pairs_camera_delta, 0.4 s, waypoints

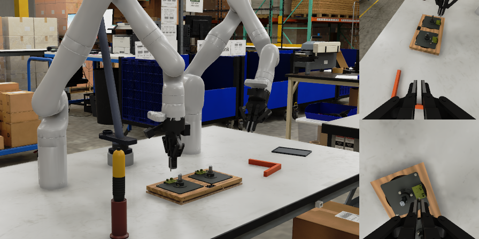R -22 133 1589, -1 98 18, -42 -17 89, 5. L 267 23 1840, -30 89 -36, -87 -10 49, 8. Camera 1275, 1 -98 -18

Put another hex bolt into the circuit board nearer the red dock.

R: position x=+21 y=+21 z=+9 rotation rx=-0.1 ry=+0.0 rz=+0.0 grip=-5 | L: position x=+0 y=+0 z=+0 rotation rx=-0.1 ry=+0.0 rz=+0.0 grip=+1
